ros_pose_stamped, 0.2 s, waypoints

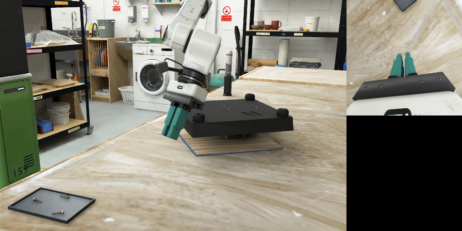R 727 -149 117, -17 -45 -88, -93 36 0, 10. Base. Camera 1117 -863 375, -46 85 -26, 88 47 0
pose: {position: {x: 0.7268, y: -0.1492, z: 0.1167}, orientation: {x: 0.548, y: -0.800, z: 0.141, w: 0.202}}
gripper: {position: 0.0101}
base: {forward: 0.0000, left: 0.0000, turn_left: 0.000}

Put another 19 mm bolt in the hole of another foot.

pose: {position: {x: 0.6936, y: -0.1975, z: 0.1069}, orientation: {x: 0.478, y: -0.856, z: 0.098, w: 0.173}}
